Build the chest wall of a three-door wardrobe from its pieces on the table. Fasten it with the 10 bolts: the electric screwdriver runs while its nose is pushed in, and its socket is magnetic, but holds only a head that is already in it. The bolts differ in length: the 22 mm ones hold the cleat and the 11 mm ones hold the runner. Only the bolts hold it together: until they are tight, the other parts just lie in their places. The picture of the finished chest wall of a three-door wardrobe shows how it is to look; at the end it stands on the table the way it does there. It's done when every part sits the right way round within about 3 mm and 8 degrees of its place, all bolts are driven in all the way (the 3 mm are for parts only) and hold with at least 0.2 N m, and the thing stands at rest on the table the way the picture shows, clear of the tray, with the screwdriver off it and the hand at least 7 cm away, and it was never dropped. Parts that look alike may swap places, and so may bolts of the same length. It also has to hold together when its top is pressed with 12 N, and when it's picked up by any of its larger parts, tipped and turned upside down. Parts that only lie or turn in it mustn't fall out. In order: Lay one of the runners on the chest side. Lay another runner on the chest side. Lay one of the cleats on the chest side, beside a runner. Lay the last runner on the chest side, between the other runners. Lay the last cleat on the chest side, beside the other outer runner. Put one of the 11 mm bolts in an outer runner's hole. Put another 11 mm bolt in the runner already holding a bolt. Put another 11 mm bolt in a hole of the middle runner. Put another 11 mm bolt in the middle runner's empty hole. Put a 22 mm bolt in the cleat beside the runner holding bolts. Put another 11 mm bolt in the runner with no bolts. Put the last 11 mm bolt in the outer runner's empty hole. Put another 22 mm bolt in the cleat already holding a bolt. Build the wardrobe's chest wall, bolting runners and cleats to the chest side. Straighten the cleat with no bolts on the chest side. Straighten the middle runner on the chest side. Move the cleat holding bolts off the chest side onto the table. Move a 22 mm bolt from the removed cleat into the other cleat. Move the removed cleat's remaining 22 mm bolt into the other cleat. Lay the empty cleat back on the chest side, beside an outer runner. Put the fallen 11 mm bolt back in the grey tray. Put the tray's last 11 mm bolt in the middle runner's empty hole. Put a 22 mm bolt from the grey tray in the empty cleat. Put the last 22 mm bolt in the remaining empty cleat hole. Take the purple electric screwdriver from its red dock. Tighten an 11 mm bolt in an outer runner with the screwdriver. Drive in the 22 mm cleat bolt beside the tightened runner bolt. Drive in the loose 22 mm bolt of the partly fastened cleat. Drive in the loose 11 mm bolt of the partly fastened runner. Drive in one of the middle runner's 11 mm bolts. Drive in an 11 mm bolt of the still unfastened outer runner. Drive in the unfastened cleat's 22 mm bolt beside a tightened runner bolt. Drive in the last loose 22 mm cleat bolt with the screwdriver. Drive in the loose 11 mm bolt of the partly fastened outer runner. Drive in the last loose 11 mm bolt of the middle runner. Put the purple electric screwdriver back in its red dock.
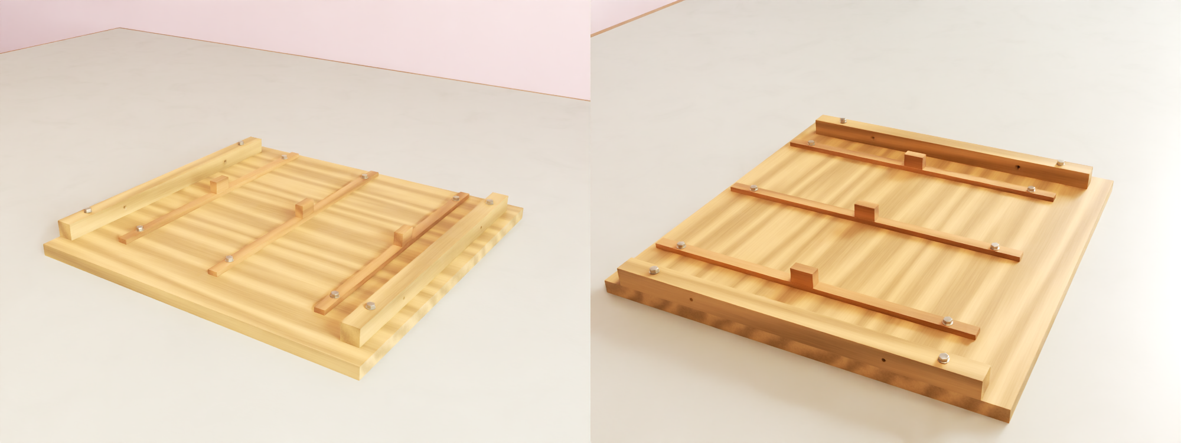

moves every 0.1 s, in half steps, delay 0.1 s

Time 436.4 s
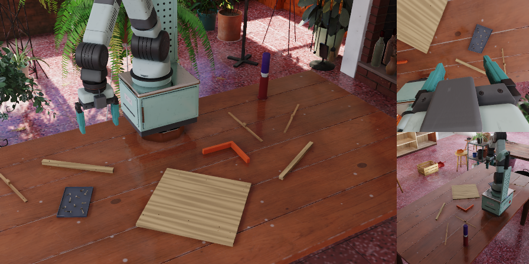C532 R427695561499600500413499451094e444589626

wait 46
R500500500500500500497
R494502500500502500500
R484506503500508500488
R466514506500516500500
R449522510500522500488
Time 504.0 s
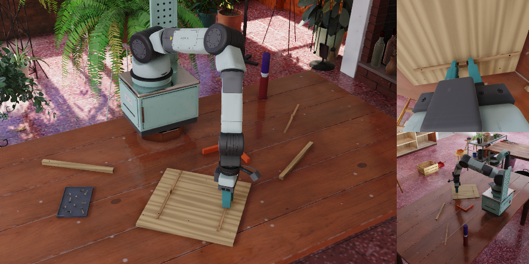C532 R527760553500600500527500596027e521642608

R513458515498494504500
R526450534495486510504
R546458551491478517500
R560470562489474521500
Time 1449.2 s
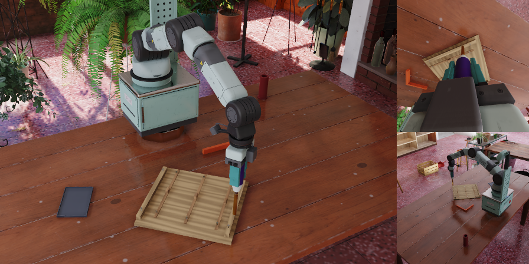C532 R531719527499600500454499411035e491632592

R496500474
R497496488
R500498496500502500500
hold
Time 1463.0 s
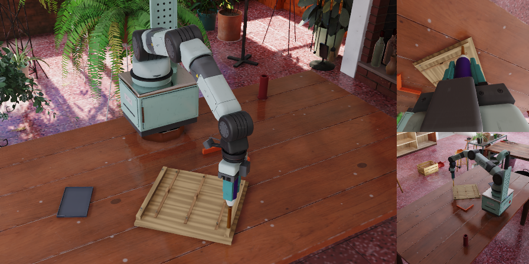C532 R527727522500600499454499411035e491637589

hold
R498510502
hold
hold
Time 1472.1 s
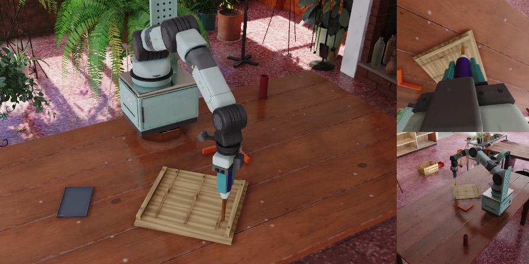C532 R522723526500600499454499411035e488630591

R481508513
R485508509
hold
hold
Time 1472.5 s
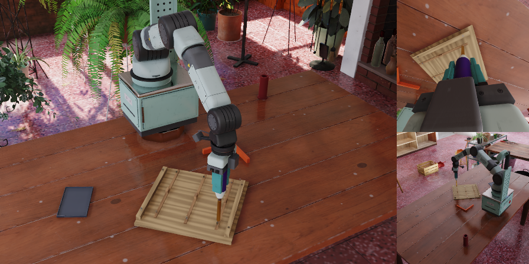C532 R519725528500600499454499411035e486627592

hold
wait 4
R500500500
R502506500
R502510500
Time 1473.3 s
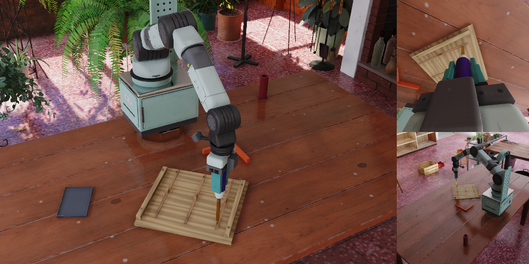C532 R518725528500600499454499411035e486627592

R502512498
R500510498
R500510500
R500510502
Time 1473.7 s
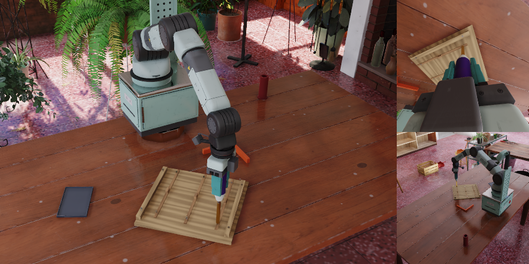C532 R519727528499600499454499411035e486628591

hold
R500508500
hold
R500506502
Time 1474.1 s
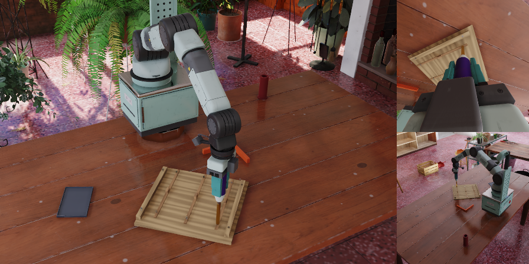C532 R519728528499600499454499411035e486629591

R500508502
hold
R500508502
R500508502
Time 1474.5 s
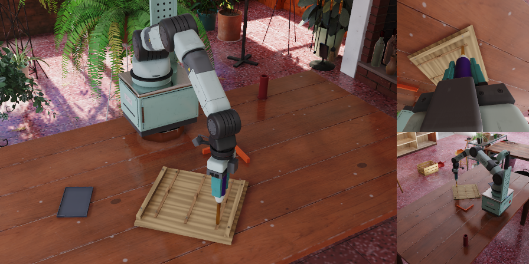C532 R519728528499600499454499411035e486629591

hold
R500508502
R500510502
hold
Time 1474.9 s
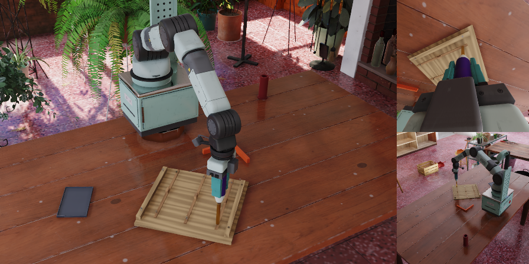C532 R519729528499600499454499411035e486629591

hold
hold
hold
hold
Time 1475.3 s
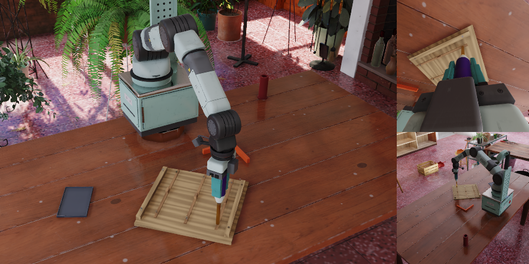C532 R519729528499600499454499411035e486629591

hold
hold
hold
hold
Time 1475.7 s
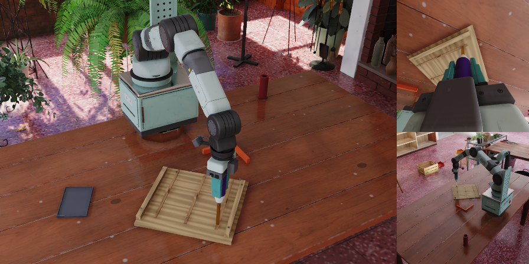C532 R519729528499600499454499411035e486629591

hold
hold
R498508502
R498510502
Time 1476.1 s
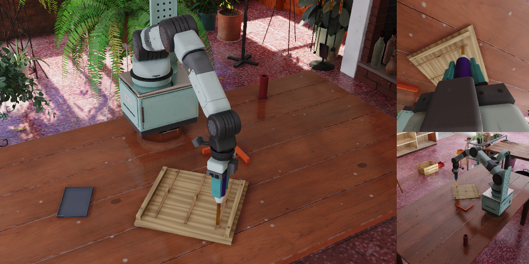C532 R519729528499600499454499411035e486629591

hold
hold
hold
hold
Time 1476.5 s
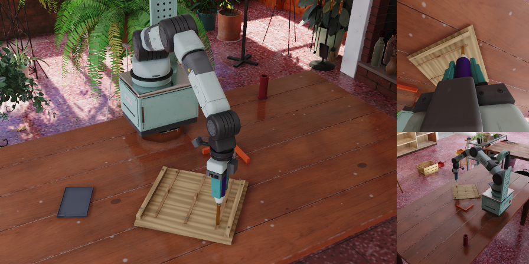C532 R519729528500600499454499411035e486629591

R500510502
hold
hold
hold
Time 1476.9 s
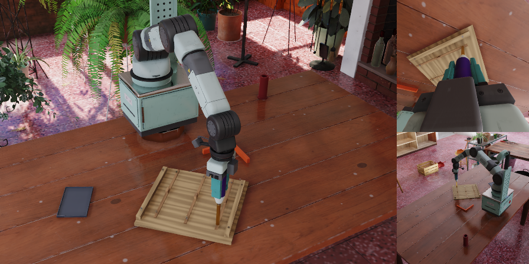C532 R519730528500600499454499411035e486630591

R498510502
hold
hold
hold
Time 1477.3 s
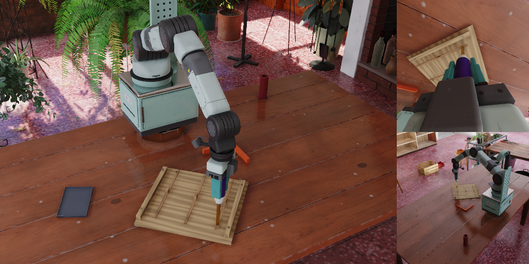C532 R518730528500600499454499411035e486630591

R500510502
hold
hold
hold
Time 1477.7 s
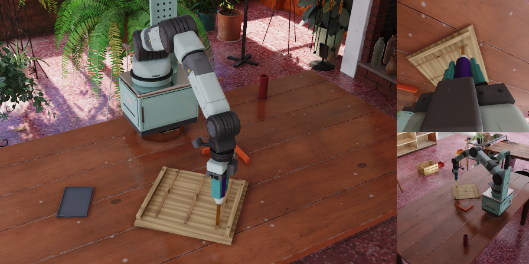C532 R519730528500600499454499411035e486630591

hold
hold
hold
hold
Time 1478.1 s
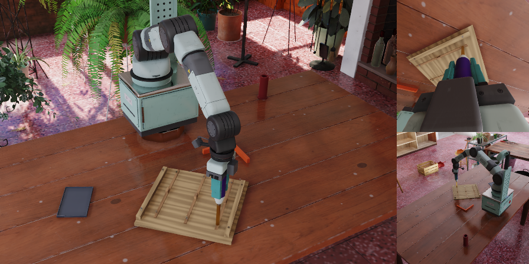C532 R519730528500600499454499411035e486630591

hold
hold
hold
R500506502
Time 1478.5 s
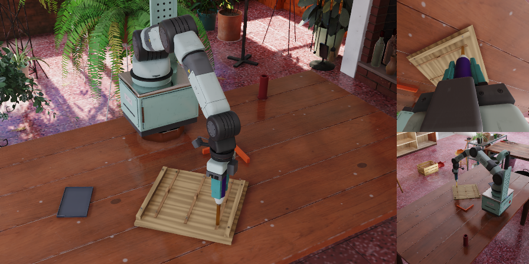C532 R519730528500600499454499411035e486630591

R500500502
R500496502
hold
hold
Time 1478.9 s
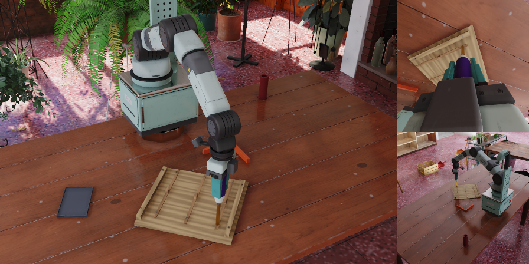C532 R519729528500600499454499411035e486629591

hold
hold
hold
hold
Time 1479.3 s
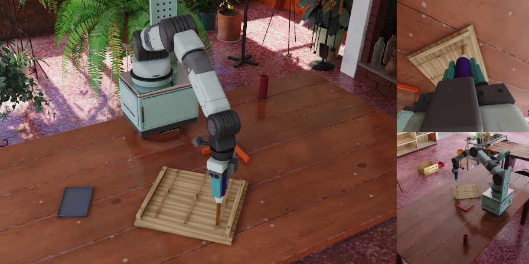C532 R519729528500600499454499411035e486629591

hold
R500506502
R500510502
R500512502
